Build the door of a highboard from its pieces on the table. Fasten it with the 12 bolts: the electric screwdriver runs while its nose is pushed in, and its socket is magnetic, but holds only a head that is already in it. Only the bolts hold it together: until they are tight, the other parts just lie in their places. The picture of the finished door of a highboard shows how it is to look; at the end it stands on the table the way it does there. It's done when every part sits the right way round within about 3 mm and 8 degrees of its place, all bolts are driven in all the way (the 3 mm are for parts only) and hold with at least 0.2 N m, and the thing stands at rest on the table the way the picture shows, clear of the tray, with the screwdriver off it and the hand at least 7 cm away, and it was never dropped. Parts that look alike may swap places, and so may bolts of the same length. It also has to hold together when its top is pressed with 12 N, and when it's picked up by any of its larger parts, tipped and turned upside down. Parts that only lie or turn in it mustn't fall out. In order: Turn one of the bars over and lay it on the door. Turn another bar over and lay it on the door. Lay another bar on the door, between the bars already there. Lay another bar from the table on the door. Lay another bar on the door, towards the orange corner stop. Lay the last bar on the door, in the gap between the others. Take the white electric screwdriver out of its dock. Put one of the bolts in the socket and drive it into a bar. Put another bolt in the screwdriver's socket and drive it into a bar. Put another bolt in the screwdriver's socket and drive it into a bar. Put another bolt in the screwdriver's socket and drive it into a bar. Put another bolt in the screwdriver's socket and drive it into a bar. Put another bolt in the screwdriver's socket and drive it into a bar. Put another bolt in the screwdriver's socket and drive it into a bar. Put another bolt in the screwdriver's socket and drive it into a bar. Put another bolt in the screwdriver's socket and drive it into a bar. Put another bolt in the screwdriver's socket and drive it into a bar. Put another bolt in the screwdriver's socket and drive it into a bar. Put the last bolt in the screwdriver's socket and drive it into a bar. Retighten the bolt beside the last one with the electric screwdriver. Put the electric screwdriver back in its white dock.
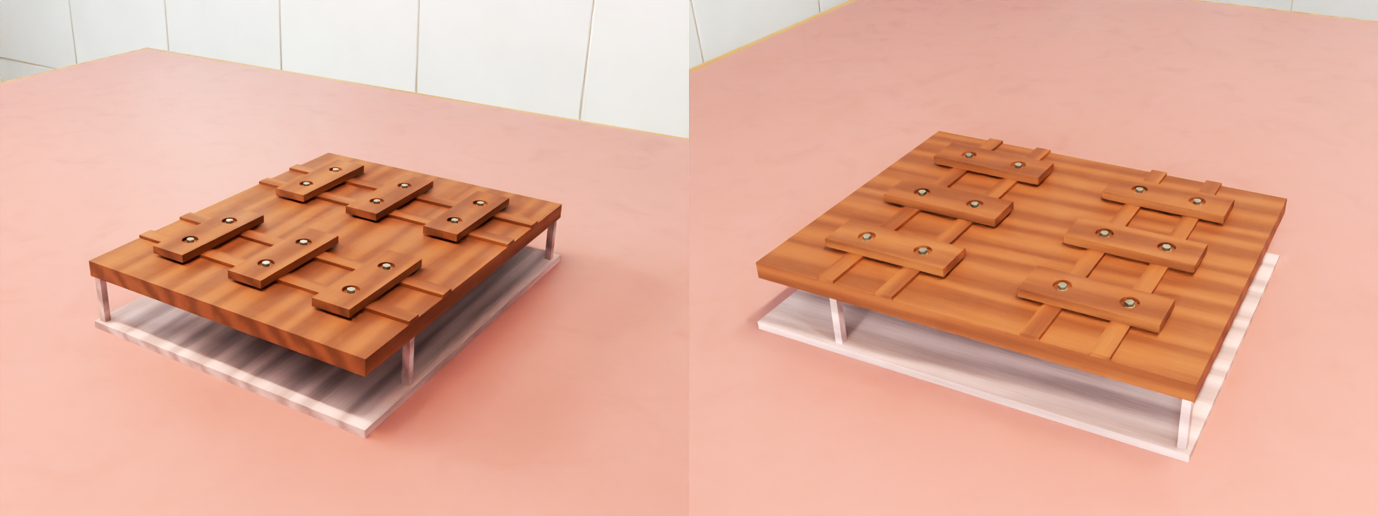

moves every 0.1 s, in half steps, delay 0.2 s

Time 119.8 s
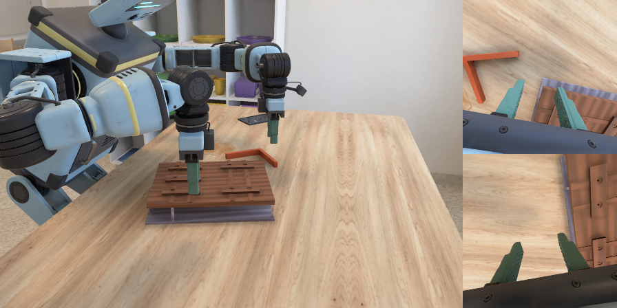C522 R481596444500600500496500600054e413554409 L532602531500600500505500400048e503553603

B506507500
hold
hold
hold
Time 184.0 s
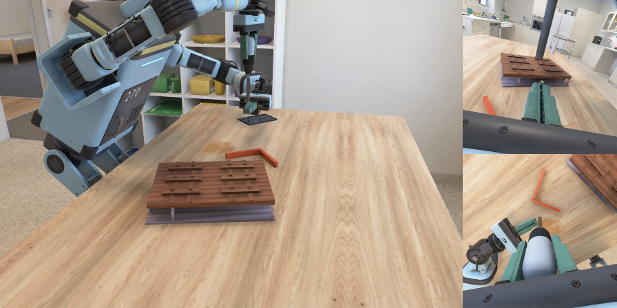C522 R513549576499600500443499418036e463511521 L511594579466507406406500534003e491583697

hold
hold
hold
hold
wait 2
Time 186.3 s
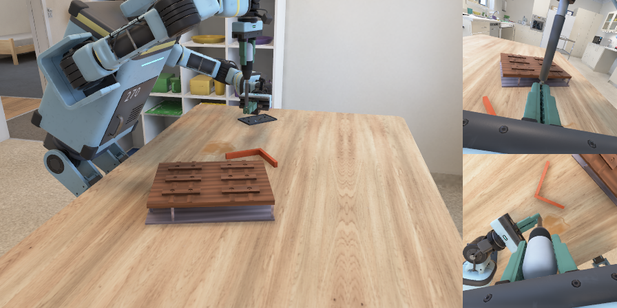C522 R511555580500600500443500418036e464513520 L511594579466507406406500534003e491583697

R500512500
R500512500 L498494500498500500509
hold
L500494500
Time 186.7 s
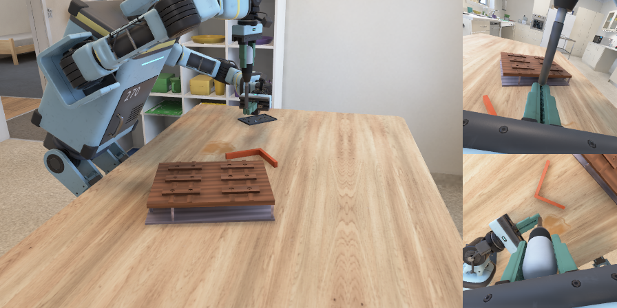C522 R511557580499600500443499418036e464513520 L511595579466508406406500534003e491583697

hold
R500502500
hold
R500502500
R500502500
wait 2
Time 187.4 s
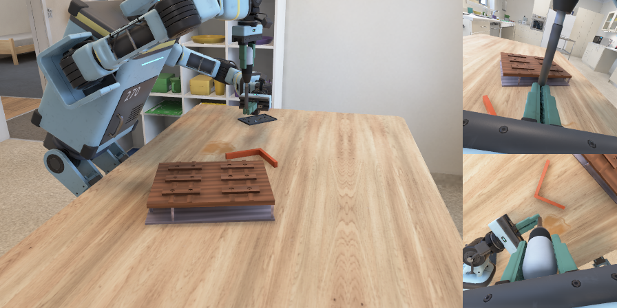C522 R511557580499600500443499418036e464513520 L511595579466508406406500534003e491583697

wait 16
R500500500
R500496500 L500498498500500500514
hold
hold
R500498500
L500502502
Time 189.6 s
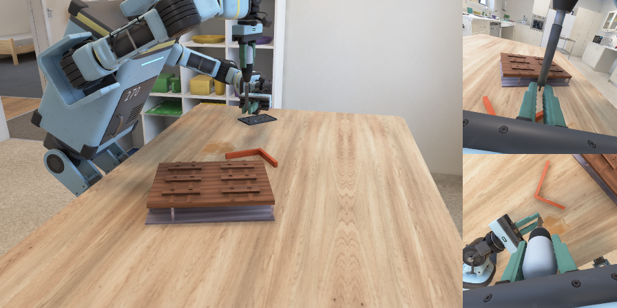C522 R511557580500600500443499418036e464513520 L511594579466508406406500534017e491583697

R500490500 L503500510
R500480498 L506500519
R499482486 L509502531502500498500
R497494470 L514502541503502492497e495482527
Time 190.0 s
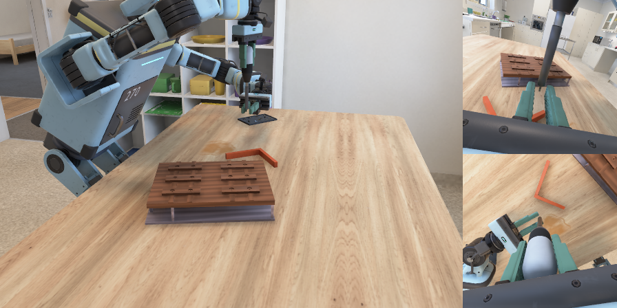C522 R511556580500600500443500418036e464512520 L511594580466508406406500534017e490582698

R497508446 L515508553508504475509
R496516424e481506436 L517516567514506458497
R495520410 L518520579519510448500
R494522406 L519524585522514441497
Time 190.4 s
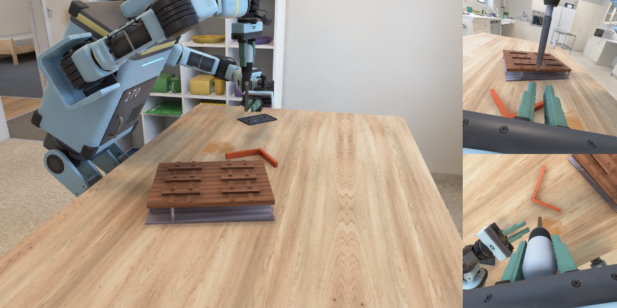C522 R511556571500600500443500418036e461513511 L514596591466516407407511536015e488577706

R494526402 L519526589524518439500
R494524402 L519524591524524441500
R494524404e463518435 L519522591526528443500
R496526404 L519522591527530445500
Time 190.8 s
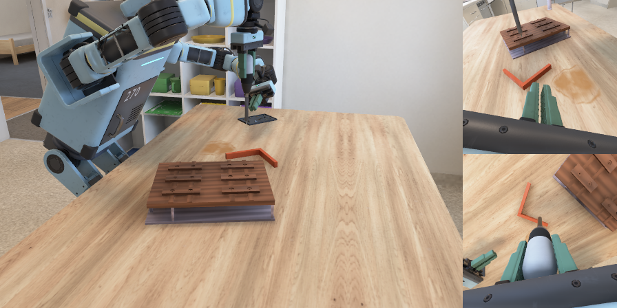C522 R510561550500600500443500418036e455518494 L518601610470546416425542550005e484568715

R494526404 L521522590527534449500
R494530404 L523522592527536451500e486472520
R495530412 L523520592529540453500
R494528422 L521518592530542457500
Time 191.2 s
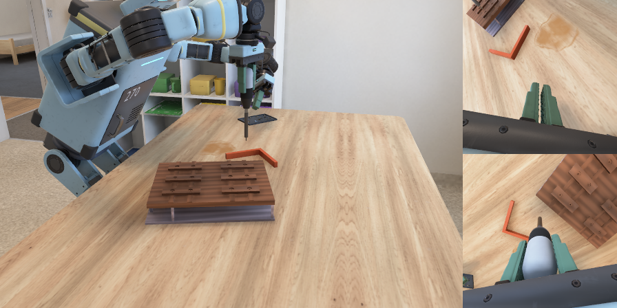C522 R509568528500600500443500418036e447524481 L523606630476572435460554574005e480562720

R494524442e473512475 L519520592532544461500
R497516466 L521524592534548462500e489486511
R498506484 L521530586535550468500
L520534582535550472500
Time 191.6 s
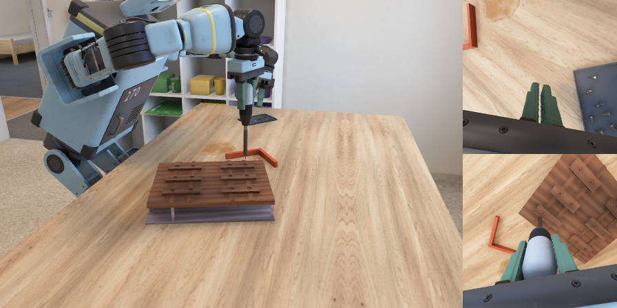C522 R508574513499600500443500418036e441527475 L528611651486591461504540591005e477559723

L515542571534548476500
L512542557530542481500
L508538539525532487500
L506528523517522492500
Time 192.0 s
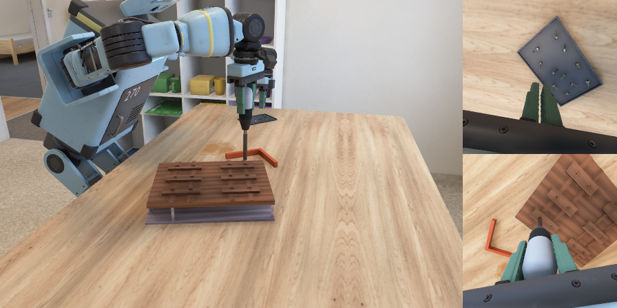C522 R508575512499600500443500418036e441527474 L532618668496599489544512589005e476558724

L503514512510512495500
hold
hold
hold
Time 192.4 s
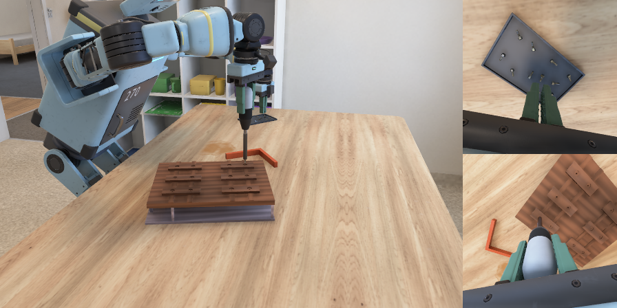C522 R508575512500600500443500418036e441527474 L533623673500600500557500582005e476559724

hold
hold
hold
hold
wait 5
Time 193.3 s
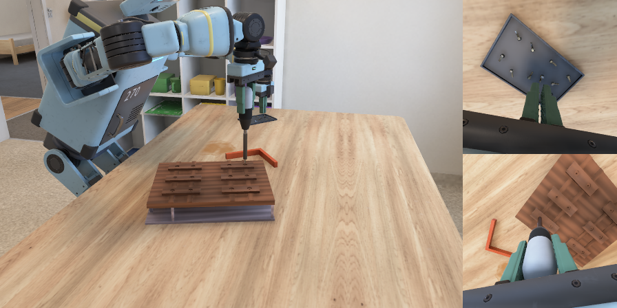C522 R508575512500600500443500418036e441527474 L533623673500600500557500582005e476559724

hold
hold
hold
hold
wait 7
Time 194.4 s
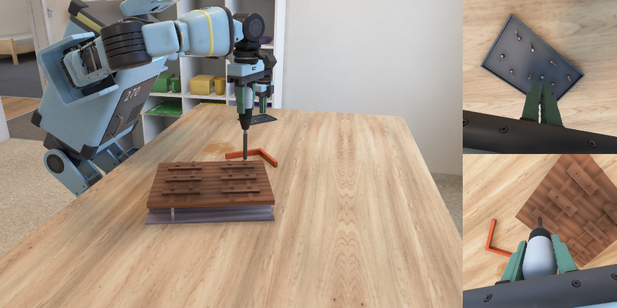C522 R508575512500600500443500418036e441527474 L533623673500600500557500582005e476559724

hold
hold
hold
hold
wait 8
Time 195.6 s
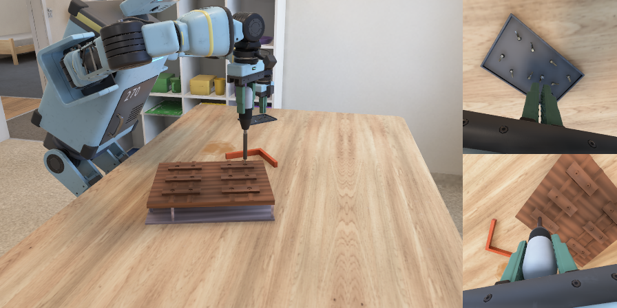C522 R508575512500600500443500418036e441527474 L533623673500600500557500582005e476559724

R500500500
R500506502
R500510502
R500512500
R500512498
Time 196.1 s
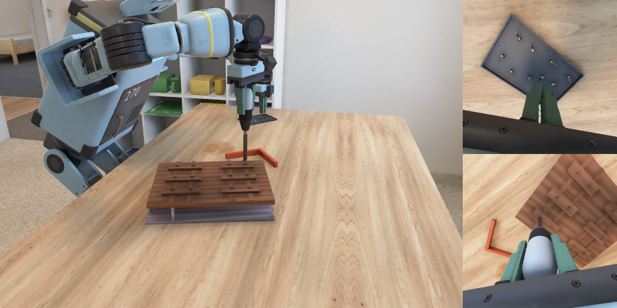C522 R508576512500600500443500418036e441527474 L533623673500600500557500582005e476559724

R500512500
R500512500
R500512500
R500514500
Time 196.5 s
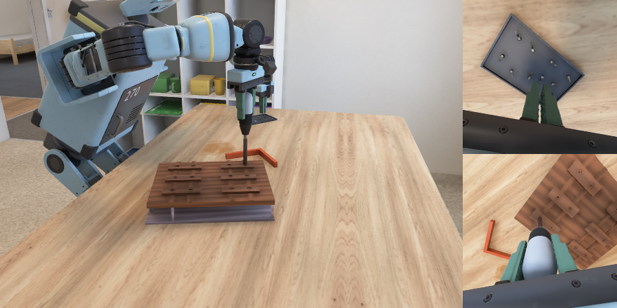C522 R508579512499600500443500418036e441529474 L533623673500600500557500582005e476559724

hold
hold
hold
hold
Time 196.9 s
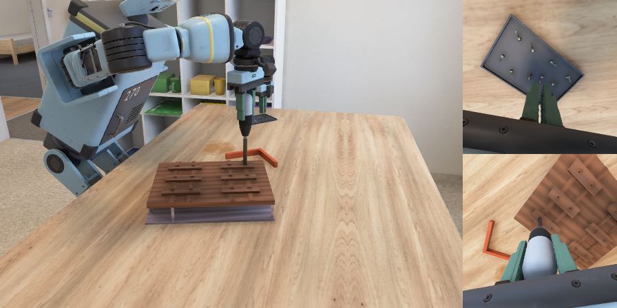C522 R508580512499600500443499418036e441529474 L532623673500600500557500582005e476559724

R500510500
L502504500
R500512500 L504516498
L504526498500502500500
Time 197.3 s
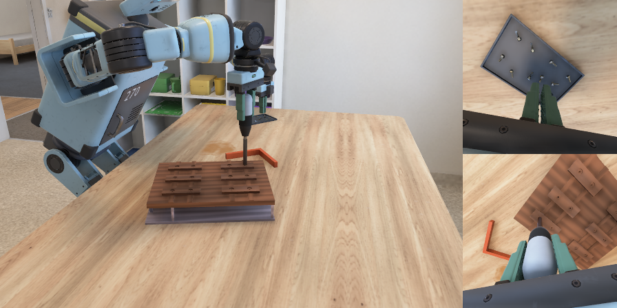C522 R508580512500600500443499418036e441529474 L533623673500600500557500582005e476559724

L504528500
R500512500 L502524500
L502516500
L500508500
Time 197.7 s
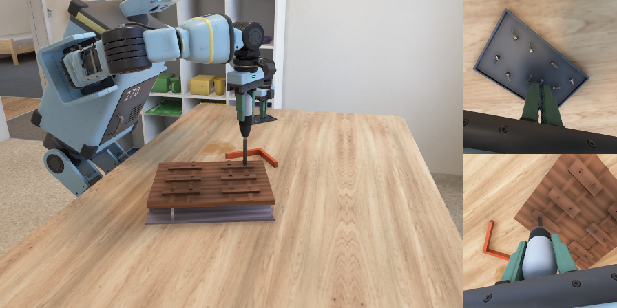C522 R508580512500600500443499418036e441529474 L533629672500600500558500582005e476561723

L500504500
hold
R500512500
hold
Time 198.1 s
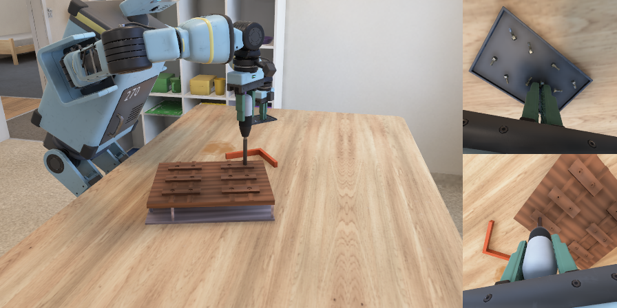C522 R508580512500600500443499418036e441529474 L533630673500600500558500582005e476562723

hold
R500512498
hold
R500512500
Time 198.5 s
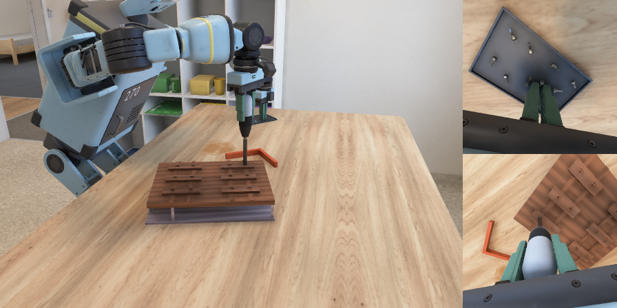C522 R508580512500600500443499418036e441529474 L533630673500600500558500582005e476562723

hold
R500512500
hold
hold
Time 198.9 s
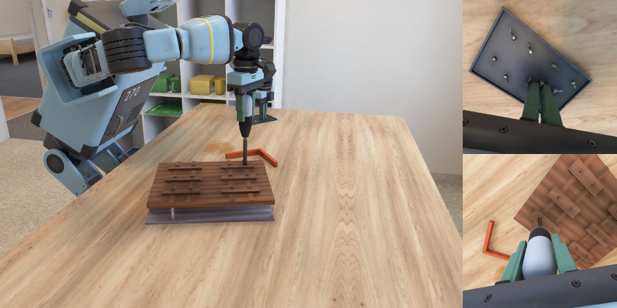C522 R508580512500600500443499418036e441530474 L533630673500600500558500582005e476562723

R500512500
hold
hold
R500512500
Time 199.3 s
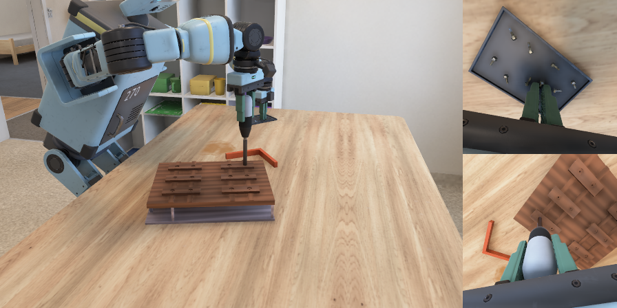C522 R508581512500600500443500418036e441530474 L533630673500600500558500582005e476562723

hold
hold
R500514500
hold
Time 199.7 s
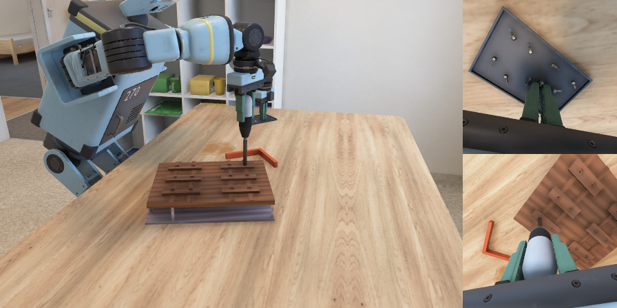C522 R508581512500600500443499418036e441530474 L533630673500600500558500582005e476562723

hold
L502502498
L502504498
L500504500
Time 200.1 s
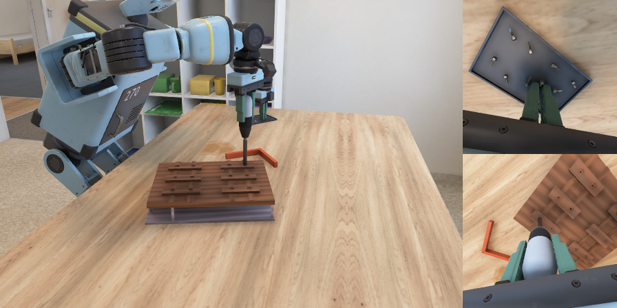C522 R508581512500600499444499417036e441530474 L533630672500600500558500582005e477562723

hold
hold
L502502500500500502495
hold
L502502500500500500500
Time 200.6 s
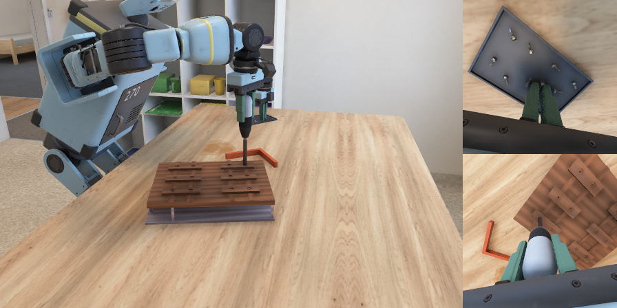C522 R508581512500600499443499418036e441530474 L533631673500600500558500582005e477562723

hold
hold
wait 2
L500502500500500500509
hold
